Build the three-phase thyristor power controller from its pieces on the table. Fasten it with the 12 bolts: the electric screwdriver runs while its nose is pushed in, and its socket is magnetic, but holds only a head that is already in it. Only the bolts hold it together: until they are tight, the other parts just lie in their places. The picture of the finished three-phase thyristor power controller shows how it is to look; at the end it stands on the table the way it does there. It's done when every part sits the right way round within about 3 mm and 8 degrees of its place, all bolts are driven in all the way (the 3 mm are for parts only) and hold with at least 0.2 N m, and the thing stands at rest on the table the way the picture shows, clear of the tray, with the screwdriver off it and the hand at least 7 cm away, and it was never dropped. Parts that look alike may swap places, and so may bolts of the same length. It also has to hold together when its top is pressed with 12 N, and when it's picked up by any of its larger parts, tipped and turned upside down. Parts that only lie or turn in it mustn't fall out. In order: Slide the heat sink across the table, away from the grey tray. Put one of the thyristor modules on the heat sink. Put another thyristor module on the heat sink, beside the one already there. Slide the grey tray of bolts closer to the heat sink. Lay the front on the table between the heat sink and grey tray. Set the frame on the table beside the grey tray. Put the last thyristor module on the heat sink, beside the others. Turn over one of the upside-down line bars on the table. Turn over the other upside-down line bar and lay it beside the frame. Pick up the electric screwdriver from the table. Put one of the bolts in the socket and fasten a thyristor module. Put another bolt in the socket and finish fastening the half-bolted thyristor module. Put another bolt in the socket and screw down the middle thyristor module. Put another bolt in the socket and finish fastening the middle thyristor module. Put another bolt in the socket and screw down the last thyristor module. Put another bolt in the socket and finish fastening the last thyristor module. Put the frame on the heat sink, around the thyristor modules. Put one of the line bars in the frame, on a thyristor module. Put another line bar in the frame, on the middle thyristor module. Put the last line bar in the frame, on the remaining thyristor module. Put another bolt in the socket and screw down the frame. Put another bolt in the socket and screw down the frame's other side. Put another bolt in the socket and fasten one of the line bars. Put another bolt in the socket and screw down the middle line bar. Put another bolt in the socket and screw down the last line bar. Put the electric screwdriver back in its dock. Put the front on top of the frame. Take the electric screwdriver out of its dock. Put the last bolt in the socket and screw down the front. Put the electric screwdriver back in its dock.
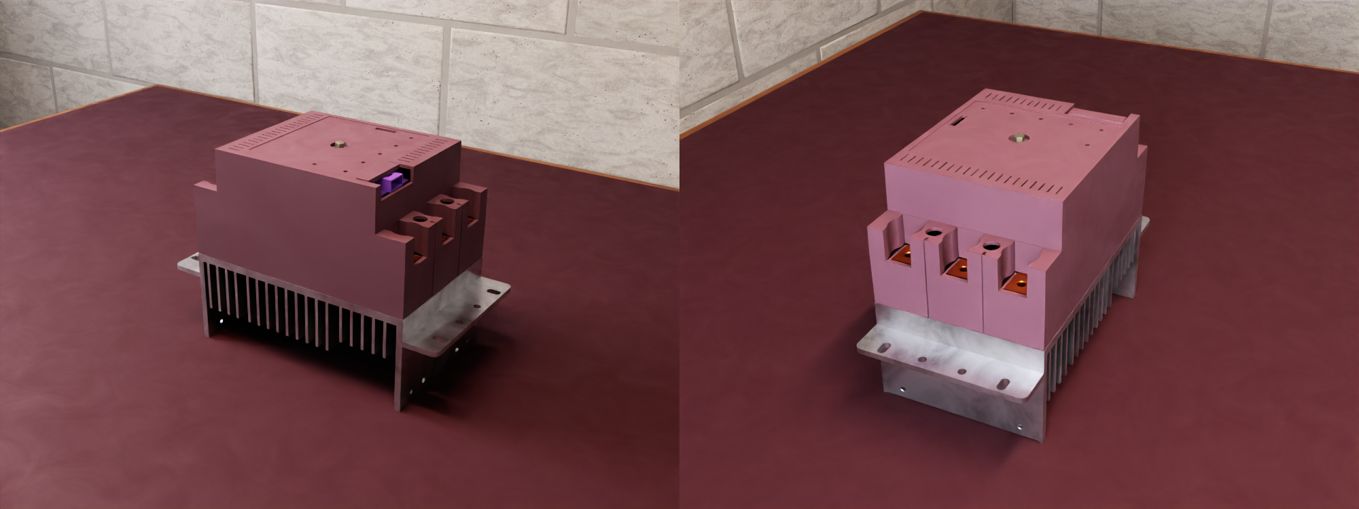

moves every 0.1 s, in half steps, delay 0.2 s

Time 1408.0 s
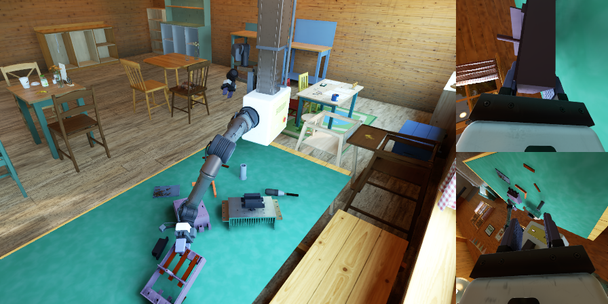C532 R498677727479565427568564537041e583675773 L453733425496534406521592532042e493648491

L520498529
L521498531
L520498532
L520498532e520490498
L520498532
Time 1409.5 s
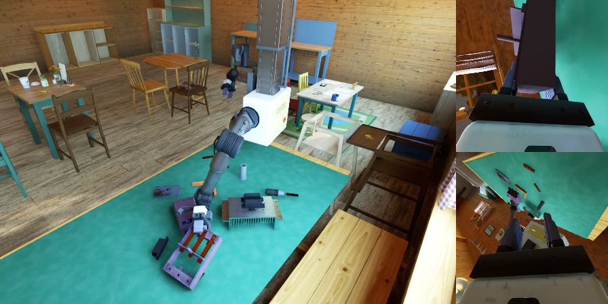C532 R498677727479565427568564537041e583676773 L469733451496534406521592532042e501641490

L522500533
L522500533
L519500534
L519500534
L520500532
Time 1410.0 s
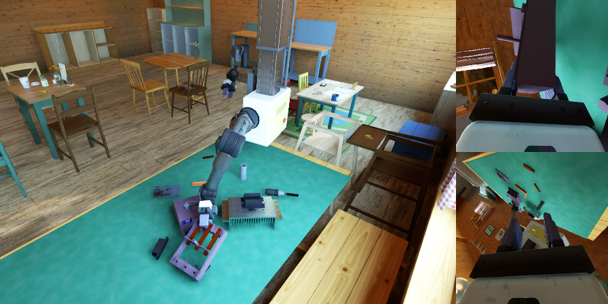C532 R498677727479565427568564537041e583676773 L475733460496534406521592532042e503641490

L522500533
L523500535
L523502538
L522502533
L517496527
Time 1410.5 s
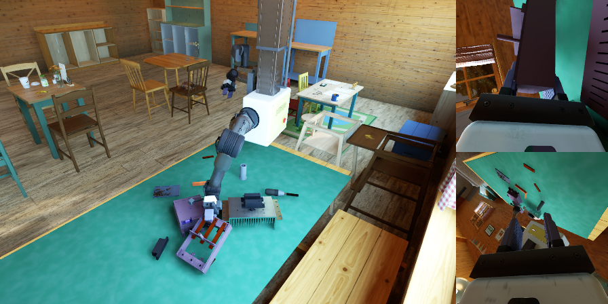C532 R498677727479565427568564537041e583676773 L479733467496534406520592532042e502641490

L513488519
L506476508e530478499
L503462500
L501440496
L499424494
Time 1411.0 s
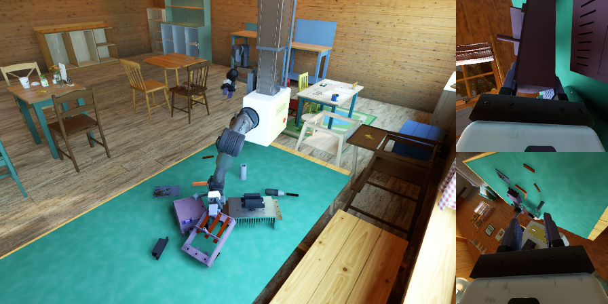C532 R498677727479565427568564537041e583676773 L484731474497536407521591535042e504639490

L498428496
L498446496
L498470499
L498486499
hold
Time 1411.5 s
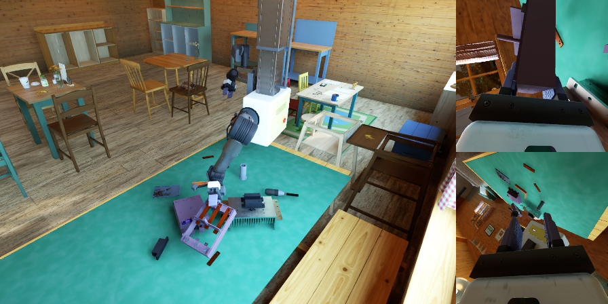C532 R498677727479565427568564537041e583676773 L484717474497536407521591535042e515626493

hold
hold
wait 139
R498496499e501492498 L498492499
R498484499e501480498 L498480499
R498472499e502468501 L498468499
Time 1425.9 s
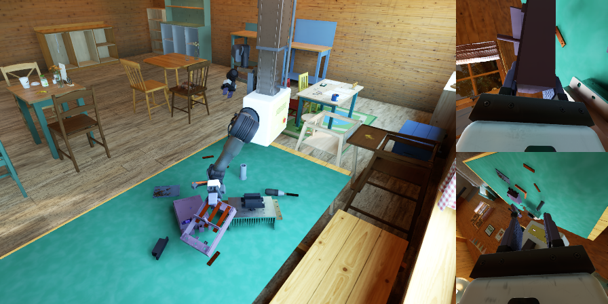C532 R498677727479565427568564537041e583676773 L484714474497536407521591535042e516625494

R500472500e502470501 L498470499
R502480501 L501476498
hold
hold
L498496499
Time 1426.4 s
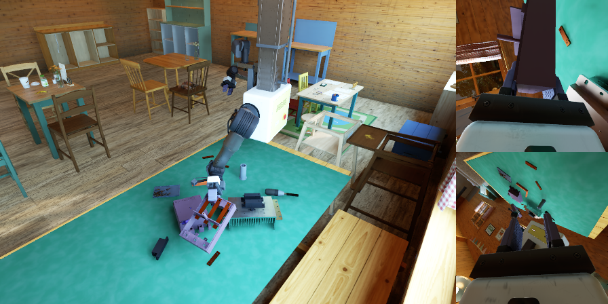C532 R498671727479565427568564537041e583670773 L484709474497536407521591535042e516620494

R498498499
hold
hold
B500500503
B500500514
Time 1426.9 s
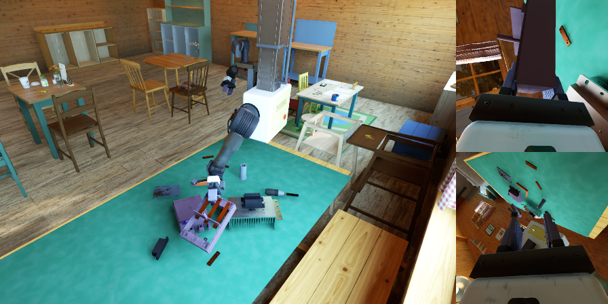C532 R498671727479565427568564537041e583670773 L483709474497536407521591535042e516620494

B500500528
B500500543
B500500555
B500500565
B500500573
